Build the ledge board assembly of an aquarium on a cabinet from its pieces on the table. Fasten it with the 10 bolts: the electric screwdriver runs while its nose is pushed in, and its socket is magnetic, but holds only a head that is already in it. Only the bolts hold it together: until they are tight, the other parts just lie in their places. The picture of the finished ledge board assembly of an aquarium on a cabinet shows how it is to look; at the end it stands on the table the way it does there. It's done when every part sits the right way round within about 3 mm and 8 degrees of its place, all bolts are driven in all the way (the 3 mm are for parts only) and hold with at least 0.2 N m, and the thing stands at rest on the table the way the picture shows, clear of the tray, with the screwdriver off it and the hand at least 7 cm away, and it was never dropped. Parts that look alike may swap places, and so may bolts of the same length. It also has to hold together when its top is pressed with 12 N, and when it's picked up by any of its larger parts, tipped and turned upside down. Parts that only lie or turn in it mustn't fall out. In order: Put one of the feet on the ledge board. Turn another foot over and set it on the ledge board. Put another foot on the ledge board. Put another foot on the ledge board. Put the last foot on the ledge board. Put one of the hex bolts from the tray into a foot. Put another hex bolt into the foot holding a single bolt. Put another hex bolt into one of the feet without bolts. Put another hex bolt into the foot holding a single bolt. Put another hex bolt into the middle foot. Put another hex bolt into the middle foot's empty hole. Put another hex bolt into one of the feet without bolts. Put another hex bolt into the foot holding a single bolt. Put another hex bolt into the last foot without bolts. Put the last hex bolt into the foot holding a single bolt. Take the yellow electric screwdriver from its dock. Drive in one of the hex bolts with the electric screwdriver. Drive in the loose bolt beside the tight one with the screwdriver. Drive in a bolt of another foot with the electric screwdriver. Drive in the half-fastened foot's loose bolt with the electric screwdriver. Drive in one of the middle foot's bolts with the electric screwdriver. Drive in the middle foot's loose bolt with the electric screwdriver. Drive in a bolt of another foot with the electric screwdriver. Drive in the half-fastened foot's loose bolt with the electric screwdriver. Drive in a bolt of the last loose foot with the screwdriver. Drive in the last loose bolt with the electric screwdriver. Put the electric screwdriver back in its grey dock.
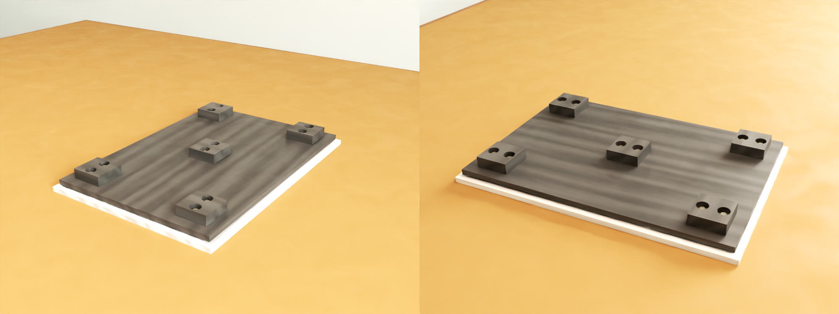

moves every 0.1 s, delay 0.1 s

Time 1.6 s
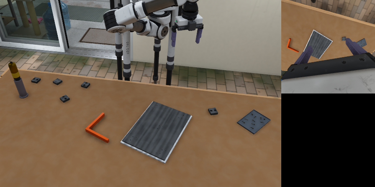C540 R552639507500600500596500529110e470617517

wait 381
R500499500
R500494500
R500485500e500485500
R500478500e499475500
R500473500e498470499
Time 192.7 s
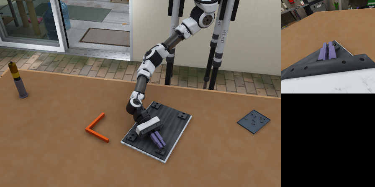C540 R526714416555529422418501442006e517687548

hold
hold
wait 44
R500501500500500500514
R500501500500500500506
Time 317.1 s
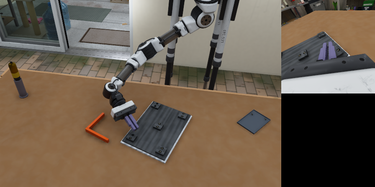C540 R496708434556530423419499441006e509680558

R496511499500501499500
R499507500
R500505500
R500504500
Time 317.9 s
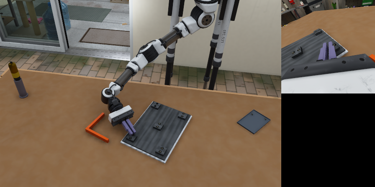C540 R494714434556529422418502442006e511681553

hold
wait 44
R500500500500500500514
R500500500500500500506
hold
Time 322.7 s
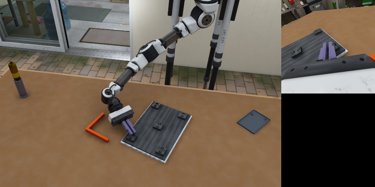C540 R494714434556529422418502442006e511681553

hold
hold
hold
hold
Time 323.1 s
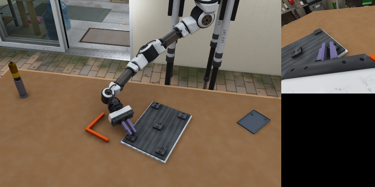C540 R494714434556529422418502442012e511681553

R500495500
R502489501501500500500
R511486503504500500500
R523485505507501501500
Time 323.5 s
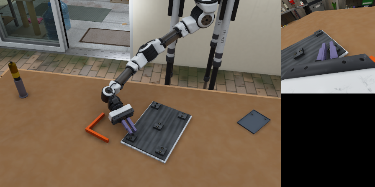C540 R494711434556530422418502442012e511680554

R537488509510501501500
R546492512513502502503
R551495512514502502500
R552496512514502502500
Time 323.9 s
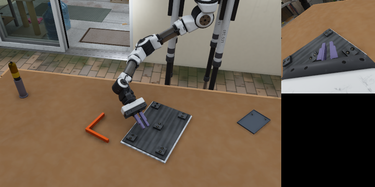C540 R511707438552544427417509446012e506679566

R553498513515503502497
R552499514515503502500
R553500514515503502500
R553501513515504502500
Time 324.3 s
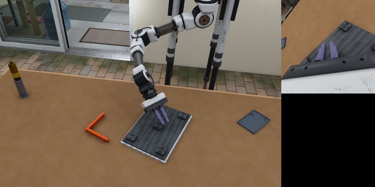C540 R533706444547560436414517452011e500667572

R553501513514504503500
R552502513514504503500
R551503513514505503500e501466470
R551503513514505503500
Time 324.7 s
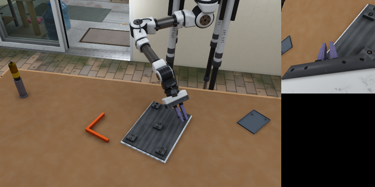C540 R555707450540574447410521462011e497648565

R551502513515505503500
R551501513514505504500
R551503513514506504500
R551504513514506504500
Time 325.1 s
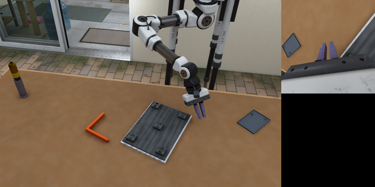C540 R577708456532586460406523473011e501637549

R552504513513506505500e526492453
R552504513513506505500
R551504513513506505500
R550504513513506506500
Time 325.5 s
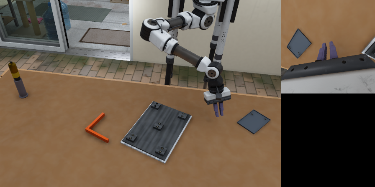C540 R599710461523594475403520486011e512633529

R551505514512506506500
R552505514512506506500
R552506514512506506500
R551507514512506506500
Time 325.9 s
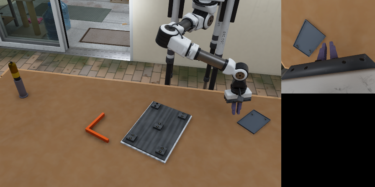C540 R620712467512599491401512498011e530632511

R548509513511506506500
R544510512510506506500
R533513509507504505500
R521515505505502503500
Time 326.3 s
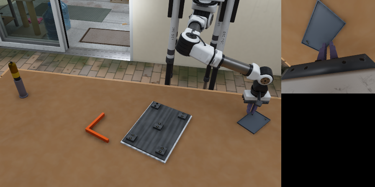C540 R640716473503600506400502508011e553634498

R510513502
R504510501
R500507500
R500505500
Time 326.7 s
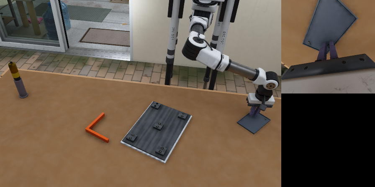C540 R644721474501600509400500509011e560638495

R500504499
R500503499
R500503500
hold
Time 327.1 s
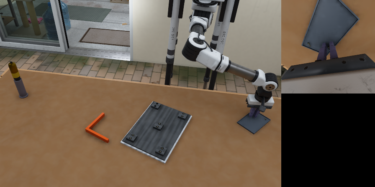C540 R644723474501600509400500509011e561639495

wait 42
R500501500500500500489
hold
hold
hold
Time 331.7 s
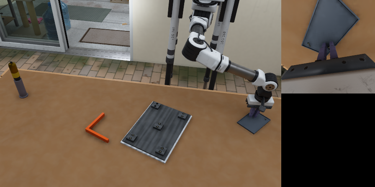C540 R644723474501600509400500509007e561639495

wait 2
R500498500
R500493500
R494485501499499498500
R483479502497496495500
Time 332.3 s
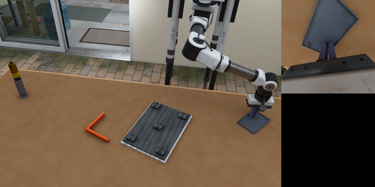C540 R644722474501600509400500509006e560638495

R470479502495491492500
R458482503493488489500
R451486503491486487500
R448488504490485486500
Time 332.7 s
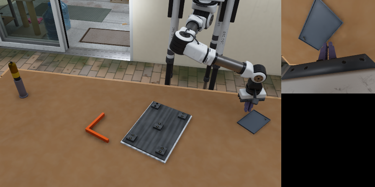C540 R632713475511599503401512497006e542634503

R449490505489485487500
R448492505488485487500
R448494505487486487500
R447494505486486488500
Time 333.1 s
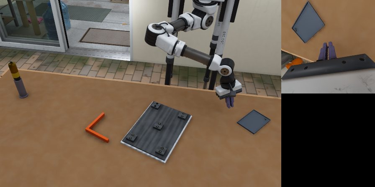C540 R610709476532594491408528472006e514637526

R447494505485486489500
R447495505484487489500
R447496505484487489500
R446496505483487490500e494540568
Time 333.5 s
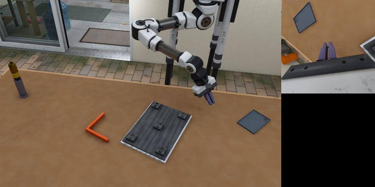C540 R588706478551584480422535448006e498646557

R446497505482488490500
R447498505481489490500
R447498504481489491500
R447499504480490492500
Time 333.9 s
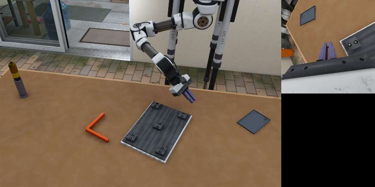C540 R565704480567568470438529427006e498664584

R446499504480491492500
R446500505479491492500
R447502505479492493500
R448505504479493493500
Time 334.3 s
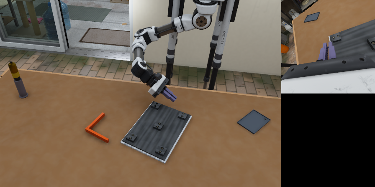C540 R542704482579548463452513413006e504679594

R456509503482495494500
R469516502487497496500
R483518501493498498500
R494514500497499499500
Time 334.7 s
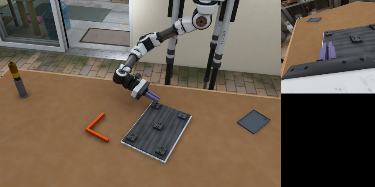C540 R523707484586530458458494409006e509687591

R499509499
R500507499
R500506500
R500505500
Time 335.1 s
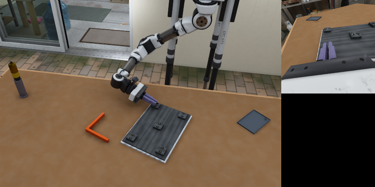C540 R521712484586528458459492409006e510689589

R500503500
R500502500
R500502500
hold
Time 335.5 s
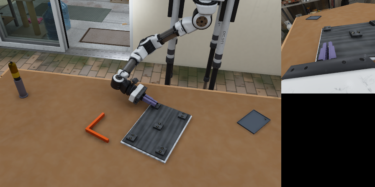C540 R521714484586528458459492409006e510690589

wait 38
R500500500500500500514
R500500500500500500506
hold
hold
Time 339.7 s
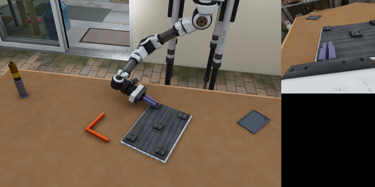C540 R521714484586528458459492409006e510690589

hold
R501495500
R502489500
R510485499501500503500
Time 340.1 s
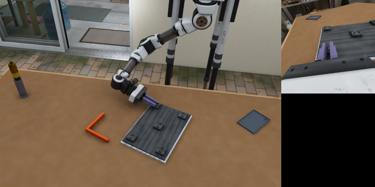C540 R522713484586528458459492409012e510690589

R523484497502500506500
R538487495503499510500
R547492494504499512488
R552496494504499513500
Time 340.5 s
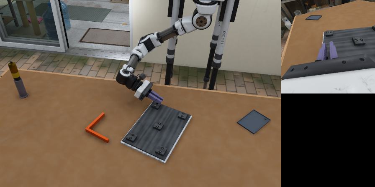C540 R531707482584537460460491409012e509687592

R553498493504499513500
R554499493504499514500
R554500493505498514500
R554500493505498513500
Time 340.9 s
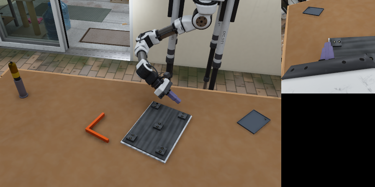C540 R553706480575555463463488408000e505681591

R553500492504499513500
R553500492504499513500
R553501493505498513500
R553502493505498513500e500475439
